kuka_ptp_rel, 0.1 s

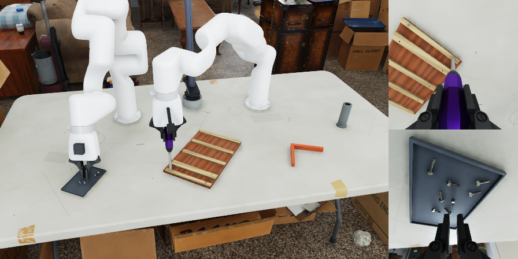R joints 1 12 -14 144 49 4 132, 493 -486 48, 35 -7 -93, 21 98 0, 10. L joints 51 47 -4 55 2 78 48, 507 -177 188, 0 0 -100, 0 -100 0, 27. Camera 1471 -266 861, -81 15 -56, 18 98 0

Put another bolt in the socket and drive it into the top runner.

R: PTP_REL {A1 -1.43, A2 0.28, A3 1.60, A4 -0.07, A5 2.03, A6 -0.26, A7 -2.46}
L: GRIP(1.5)
